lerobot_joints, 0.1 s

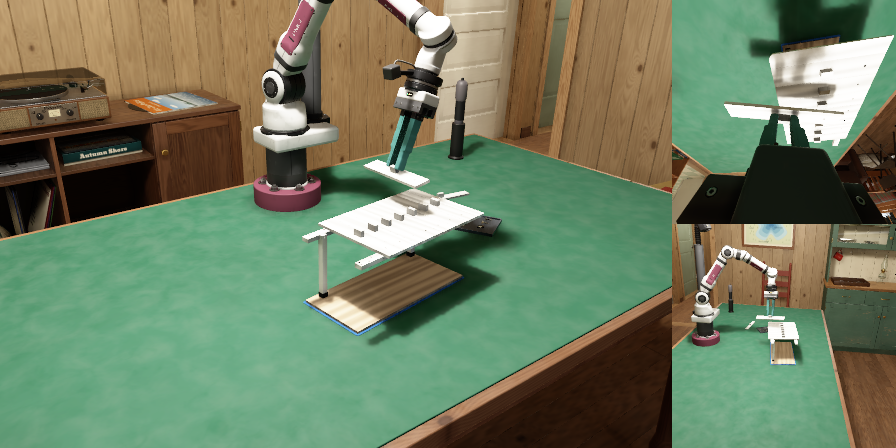R joints -14 25 95 -47 77 -80, 406 7 208, 3 -38 -92, 99 -9 7, 17. Camera 1231 -710 570, -75 52 -41, 57 82 0
{"j1.pos": -14.3, "j2.pos": 25.2, "j3.pos": 95.3, "j4.pos": -46.8, "j5.pos": 77.4, "j6.pos": -80.3, "grip.pos": 21}

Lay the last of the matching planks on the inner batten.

{"j1.pos": -8.9, "j2.pos": 28.3, "j3.pos": 91.8, "j4.pos": -50.4, "j5.pos": 74.8, "j6.pos": -85.2, "grip.pos": 0}
